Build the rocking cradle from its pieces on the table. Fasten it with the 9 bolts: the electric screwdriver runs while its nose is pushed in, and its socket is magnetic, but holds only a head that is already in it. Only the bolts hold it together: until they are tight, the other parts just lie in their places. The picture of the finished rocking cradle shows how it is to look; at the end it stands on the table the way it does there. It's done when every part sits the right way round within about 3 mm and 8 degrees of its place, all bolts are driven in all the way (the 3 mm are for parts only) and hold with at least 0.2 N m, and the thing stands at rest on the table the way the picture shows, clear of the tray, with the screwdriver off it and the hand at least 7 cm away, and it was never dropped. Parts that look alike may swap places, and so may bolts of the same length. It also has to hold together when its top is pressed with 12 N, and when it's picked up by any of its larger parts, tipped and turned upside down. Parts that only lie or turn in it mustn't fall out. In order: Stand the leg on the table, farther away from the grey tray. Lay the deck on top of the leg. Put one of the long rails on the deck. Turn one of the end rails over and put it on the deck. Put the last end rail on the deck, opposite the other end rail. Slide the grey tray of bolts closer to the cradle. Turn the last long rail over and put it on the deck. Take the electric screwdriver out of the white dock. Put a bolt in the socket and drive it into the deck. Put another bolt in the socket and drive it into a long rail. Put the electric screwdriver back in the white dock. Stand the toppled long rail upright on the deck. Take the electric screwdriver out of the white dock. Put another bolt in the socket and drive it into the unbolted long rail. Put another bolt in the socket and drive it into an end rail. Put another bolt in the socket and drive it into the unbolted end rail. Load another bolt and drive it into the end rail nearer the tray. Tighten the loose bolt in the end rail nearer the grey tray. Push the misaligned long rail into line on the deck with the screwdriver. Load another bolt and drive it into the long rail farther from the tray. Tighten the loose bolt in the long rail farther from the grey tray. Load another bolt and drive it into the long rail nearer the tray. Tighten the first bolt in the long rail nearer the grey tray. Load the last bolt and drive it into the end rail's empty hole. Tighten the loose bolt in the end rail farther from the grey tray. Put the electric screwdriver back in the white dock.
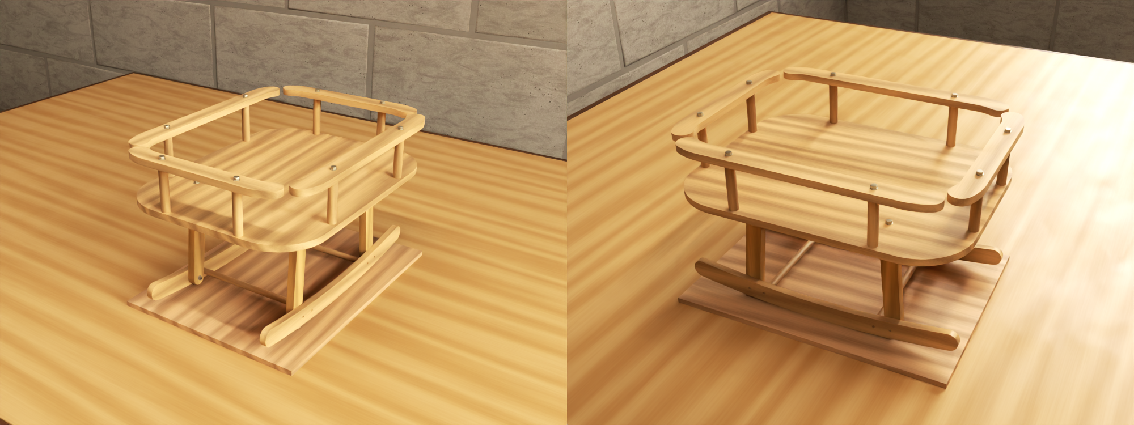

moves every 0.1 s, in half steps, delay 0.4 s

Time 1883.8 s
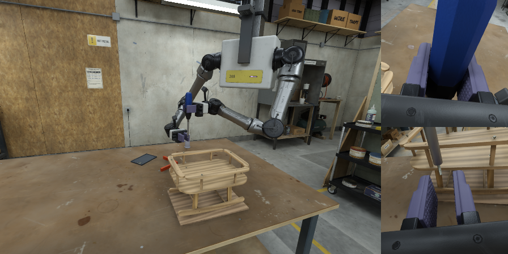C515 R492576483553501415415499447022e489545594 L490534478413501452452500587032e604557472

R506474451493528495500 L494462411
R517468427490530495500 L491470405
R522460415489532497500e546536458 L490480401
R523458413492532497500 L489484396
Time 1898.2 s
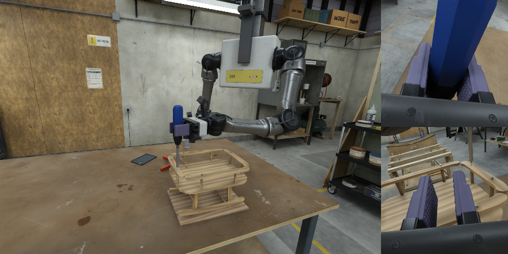C515 R500562452499483401400500501022e523561575 L481540397413501451451500587032e601541441

hold
hold
hold
hold
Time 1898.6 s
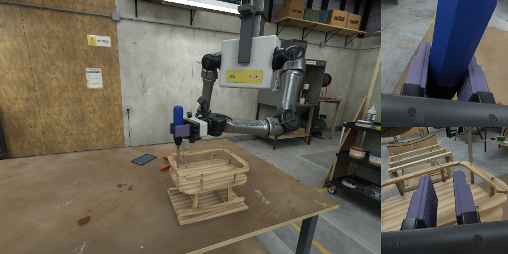C515 R500562452499483401400500501022e523561575 L482541398413501451451500587032e601542441

hold
hold
hold
hold
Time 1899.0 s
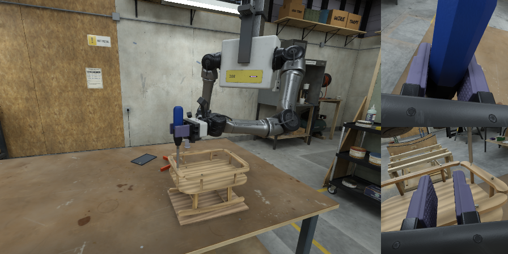C515 R500562452499483401400500501022e523561575 L482541398413501451451500587032e601542441

hold
hold
hold
hold
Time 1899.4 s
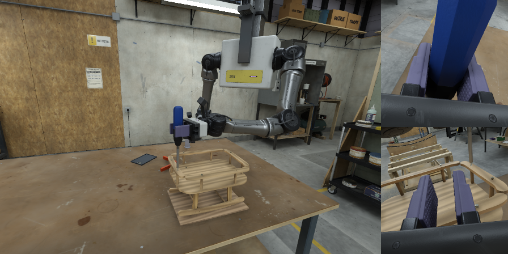C515 R500562452499483401400500501022e523561575 L482541398413501451451500587032e601542441

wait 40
L499500499
L497504500
L499506501
L500504500
L500502500
L500502500
hold
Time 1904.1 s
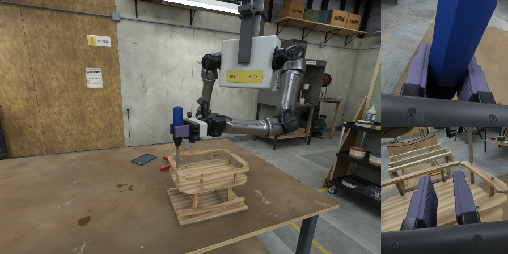C515 R500562452499483401400500501022e523561575 L481541397413501451451500587032e600542442

hold
L501502501
hold
hold
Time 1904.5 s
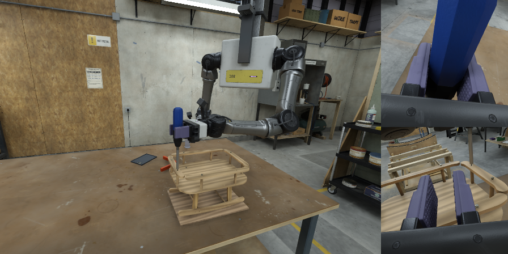C515 R500562452499483401400500501022e523561575 L481542398413501451451500587032e600542442

L500504500
hold
L501502499
hold
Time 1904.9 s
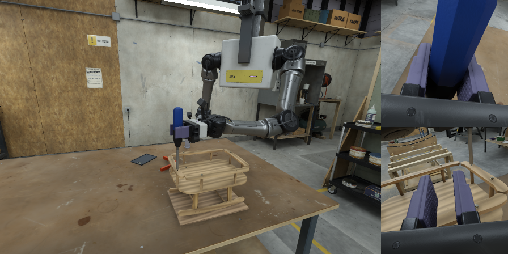C515 R500562452499483401400499501022e523561575 L481542398413501451451500587032e600542442

L501502501
hold
L500504500
hold
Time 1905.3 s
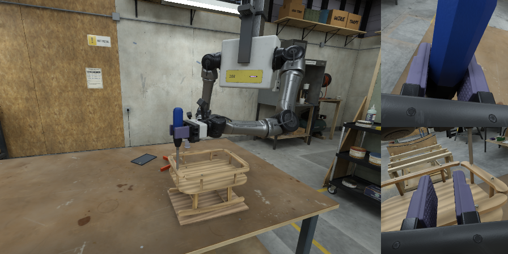C515 R500562452499483401400499501022e523561575 L481542397413501451451500587032e600542442

hold
hold
hold
hold
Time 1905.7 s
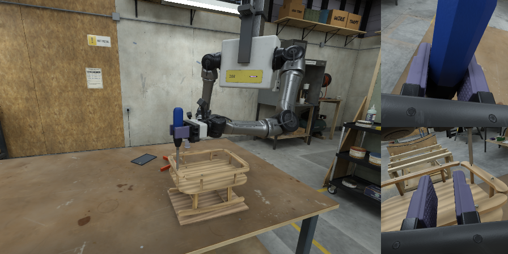C515 R500562452499483401400500501022e523561575 L481542398413501451451500587032e600542443

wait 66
L500502500
L500498500
hold
hold
hold
hold
hold
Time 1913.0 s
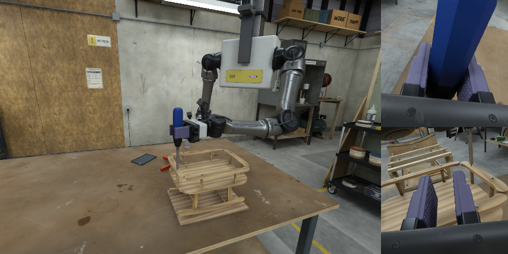C515 R500562452499483401400499501022e523561575 L481542397413501451451500587032e600542442

hold
L500502500
L499502501
L500502500
L500502497
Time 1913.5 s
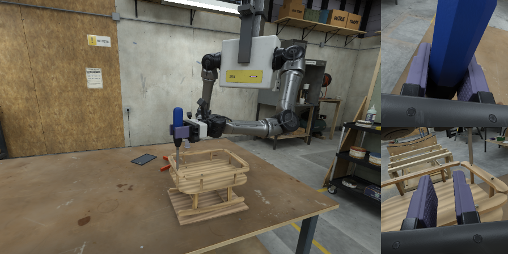C515 R500562452499483401400500501022e523561575 L481542397413501451451500587032e600542442

hold
L501502499
hold
hold
